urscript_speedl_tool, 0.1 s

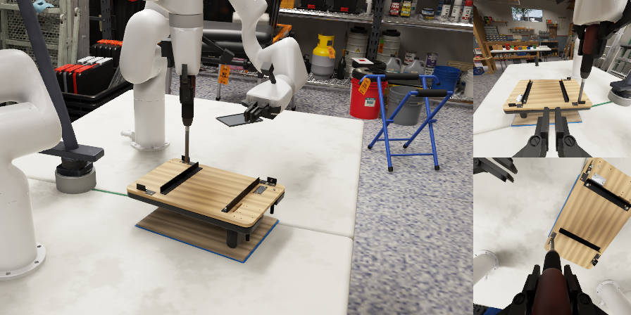R -98 330 1119, 3 100 1, 0 1 -100, 33. L 64 408 1206, -49 18 -85, -87 0 50, 8. Camera 610, 2 40 91, 100 -5 0

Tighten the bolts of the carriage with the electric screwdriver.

speedl(in_tool([0.000, 0.000, 0.000, 0.00, 0.00, 0.00]), a=5) # right
rq_move(255) # right
speedl(in_tool([0.000, 0.000, 0.000, 0.00, 0.00, 0.00]), a=5) # left
rq_move(229) # left
